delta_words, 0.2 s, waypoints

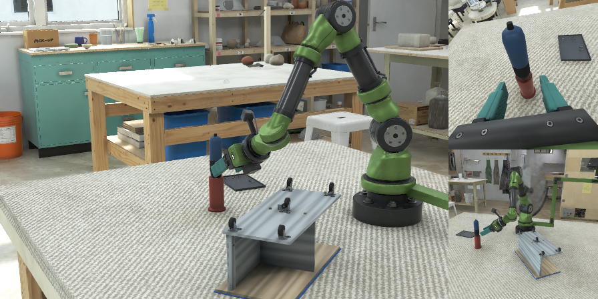R 0 417 1560, -49 53 69, 81 0 58, 58. Camera 540, 0 23 97, 100 2 0

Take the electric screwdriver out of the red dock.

R right 0
